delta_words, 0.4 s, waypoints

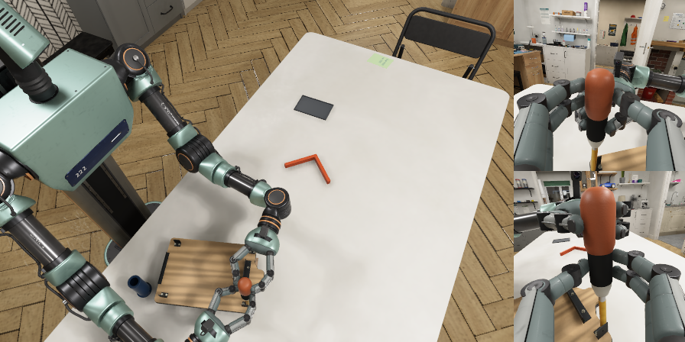R -78 881 218, 66 3 75, 75 0 -66, 23, tips 0 -19 145, 12 21 146, -12 21 146. L -70 832 229, -37 0 -93, -93 -3 37, 27, tips 0 22 144, 12 -22 146, -12 -23 146. Base. Camera 1088, -4 83 56, 100 5 0

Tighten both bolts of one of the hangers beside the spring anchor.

R left 1 down 7 tipaway 0 close 15t500530483i500474489m500474489 L left 1 down 7 away 1 tipaway 0 close 15t500468484i500524490m500525490 B500500500
